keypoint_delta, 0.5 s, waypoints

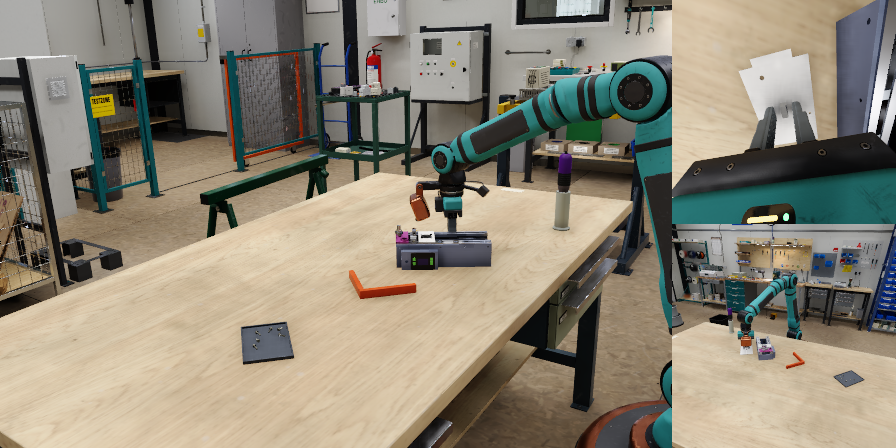R 292 579 1671, 2 100 1, -9 1 -100, 24. Base. Camera 1361, -1 30 95, 100 5 0

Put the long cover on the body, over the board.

R499505501498500477503500524 B500500500
